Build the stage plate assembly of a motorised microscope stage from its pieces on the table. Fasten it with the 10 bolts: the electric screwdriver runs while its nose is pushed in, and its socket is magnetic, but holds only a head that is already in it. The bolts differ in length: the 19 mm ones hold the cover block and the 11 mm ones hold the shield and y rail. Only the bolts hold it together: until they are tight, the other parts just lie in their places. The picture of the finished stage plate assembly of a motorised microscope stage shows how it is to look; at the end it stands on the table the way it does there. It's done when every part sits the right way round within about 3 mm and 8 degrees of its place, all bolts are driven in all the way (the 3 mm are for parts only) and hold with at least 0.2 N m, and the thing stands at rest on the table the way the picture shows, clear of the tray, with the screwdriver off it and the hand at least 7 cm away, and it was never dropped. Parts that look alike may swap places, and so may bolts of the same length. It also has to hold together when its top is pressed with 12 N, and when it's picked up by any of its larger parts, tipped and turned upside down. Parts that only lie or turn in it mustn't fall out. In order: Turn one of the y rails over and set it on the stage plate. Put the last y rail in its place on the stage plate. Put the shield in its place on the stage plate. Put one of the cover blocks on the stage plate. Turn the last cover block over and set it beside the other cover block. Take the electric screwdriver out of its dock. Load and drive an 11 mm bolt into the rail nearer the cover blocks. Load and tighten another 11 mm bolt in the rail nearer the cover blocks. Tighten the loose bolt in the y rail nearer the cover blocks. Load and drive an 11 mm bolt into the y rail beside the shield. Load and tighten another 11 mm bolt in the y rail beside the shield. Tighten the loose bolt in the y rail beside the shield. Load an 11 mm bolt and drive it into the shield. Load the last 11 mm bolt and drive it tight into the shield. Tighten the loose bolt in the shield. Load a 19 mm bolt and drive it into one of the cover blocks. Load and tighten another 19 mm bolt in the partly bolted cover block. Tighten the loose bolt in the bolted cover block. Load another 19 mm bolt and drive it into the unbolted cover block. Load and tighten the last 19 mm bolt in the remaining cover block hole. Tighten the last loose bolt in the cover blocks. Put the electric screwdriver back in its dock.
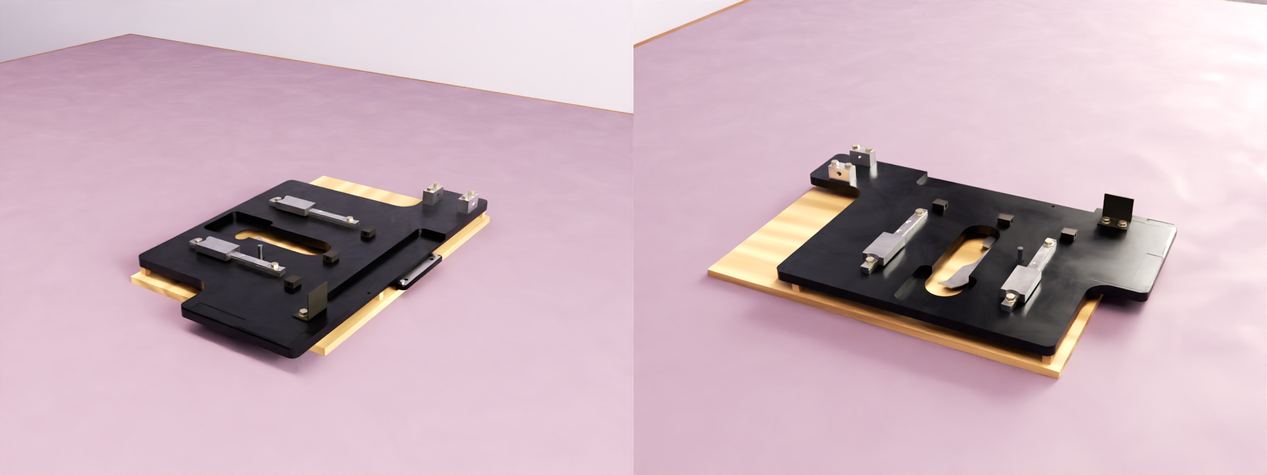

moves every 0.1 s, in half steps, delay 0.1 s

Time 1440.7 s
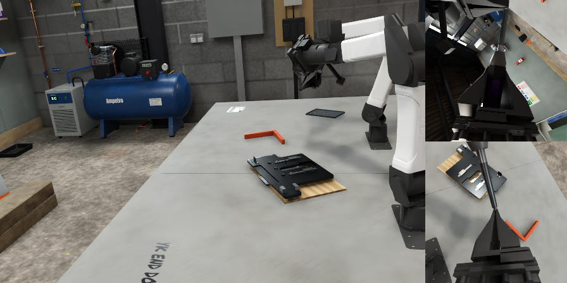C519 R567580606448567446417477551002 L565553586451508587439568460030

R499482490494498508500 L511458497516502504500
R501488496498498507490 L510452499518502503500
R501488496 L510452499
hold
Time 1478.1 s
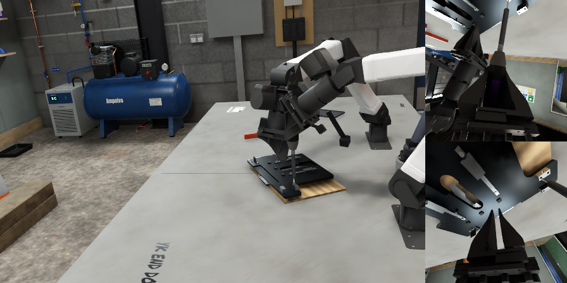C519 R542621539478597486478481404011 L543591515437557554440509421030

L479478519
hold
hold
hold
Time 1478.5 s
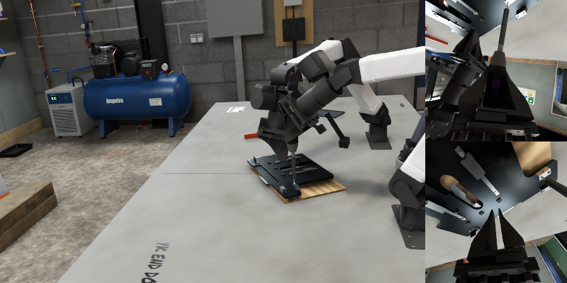C519 R542621539478597486478481404011 L543593516439559553440509421030

hold
hold
hold
hold
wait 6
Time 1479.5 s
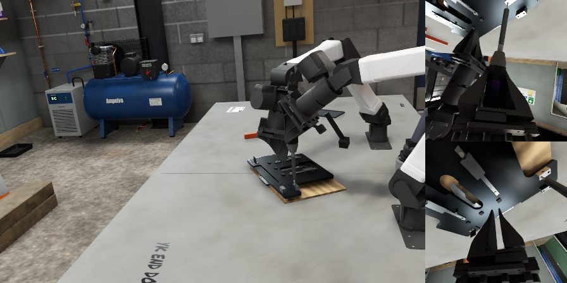C519 R542621539478597486478481404011 L543593516439559553440509421030

hold
hold
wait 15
R487510491
hold
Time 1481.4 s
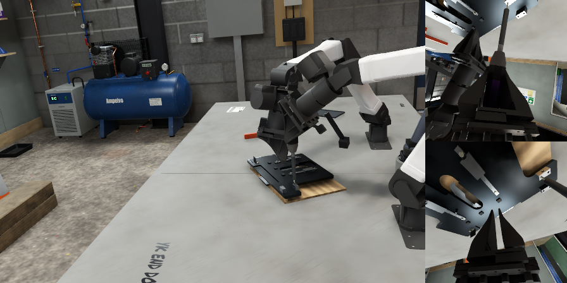C519 R542621539478597486478481404011 L543593516439559553440509421030

hold
hold
hold
hold
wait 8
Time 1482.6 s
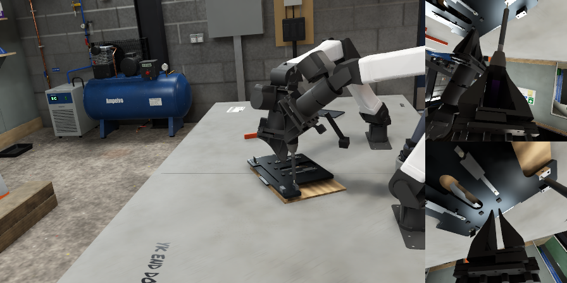C519 R542621539478597486478481404011 L543593516439559553440509421030

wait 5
L477460520510502514500
L473456523509502516500
L471456523507504517500
L470456524507504517500
hold
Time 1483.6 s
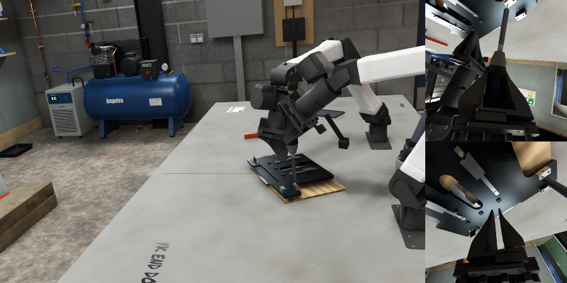C519 R542621539478597486478481404011 L543594516439560552440508421030

hold
hold
L473444521
L473444521512502517500
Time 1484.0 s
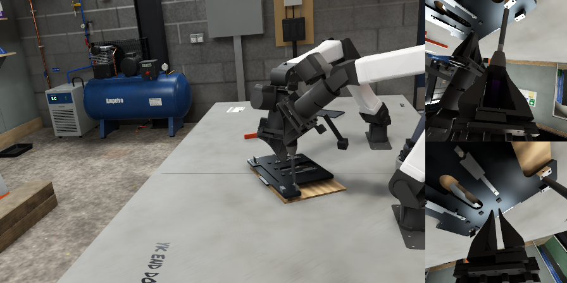C519 R542621539478597486478481404011 L542595516440560552439507421030

hold
hold
hold
hold
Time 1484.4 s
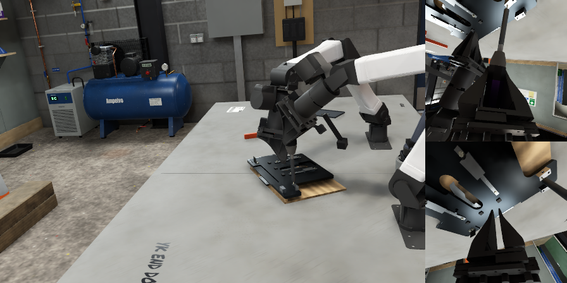C519 R542621539478597486478481404011 L542594516440560552439507421030

hold
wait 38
L479458519510502514500
L480470516509500510500
L480478516507500508500
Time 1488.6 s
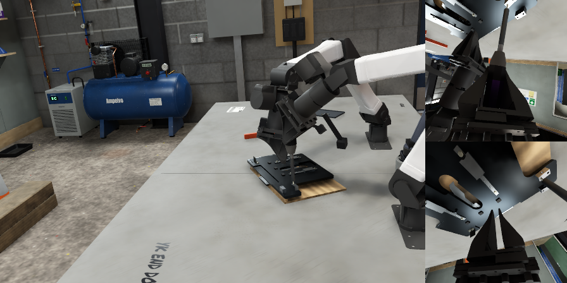C519 R542621539478597486478481404011 L542594516439560552439507421030

L480480518
L480478518
hold
hold
